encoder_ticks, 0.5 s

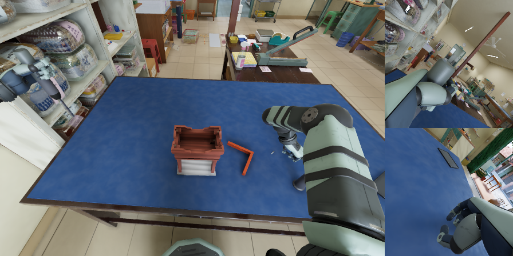R joints 106 29 14 65 70 -28 76, 446 -505 800, 6 -8 -99, -75 -66 1, 5, tips 14 27 91, 15 52 92, 6 37 62, -8 34 55. L joints 147 61 16 83 -36 -28 32, 595 311 1211, 17 -99 3, -99 -17 -1, 0, tips 29 -55 85, 17 -33 56, 5 -32 55, -8 -30 50. Torso joints 684. Base. Head -8 48. Camera 139 -4 1415, 66 -10 -75, -14 -99 1
3251,2372,2208,2792,2845,1725,2912,5,14,27,91,15,52,92,6,37,62,-8,34,55,3716,2738,2230,2997,1636,1729,2409,0,29,-55,85,17,-33,56,5,-32,55,-8,-30,50,684,0,0,2048,1958,2594

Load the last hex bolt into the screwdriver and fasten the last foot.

3251,2374,2207,2792,2844,1725,2912,5,14,27,91,14,52,91,6,37,62,-8,33,55,3720,2736,2227,2999,1639,1729,2408,0,28,-56,85,18,-39,48,4,-39,47,-9,-38,45,684,16,25,2080,1958,2594
